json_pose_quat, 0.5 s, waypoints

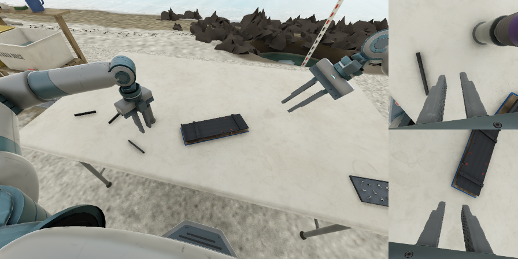R 649 -230 937, -1 50 -87, 70 63 35, 30. L 486 328 832, 0 0 -100, 92 -40 0, 26. Base. Head 14 50. Camera 130 19 1322, 62 16 -77, 24 -97 0
{"right": {"position": [0.649, -0.230, 0.937], "rotation": [0.104, -0.362, -0.895, -0.238], "gripper": 0.030}, "left": {"position": [0.486, 0.328, 0.832], "rotation": [0.000, 0.838, 0.546, 0.000], "gripper": 0.026}, "base": [0.000, 0.000, 0.000], "head": [0.245, 0.873]}

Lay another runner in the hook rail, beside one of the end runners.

{"right": {"rotation": [0.104, -0.362, -0.895, -0.239]}, "left": {"position": [0.423, 0.331, 0.809], "rotation": [-0.001, 0.834, 0.552, 0.000]}, "head": [0.242, 0.874]}
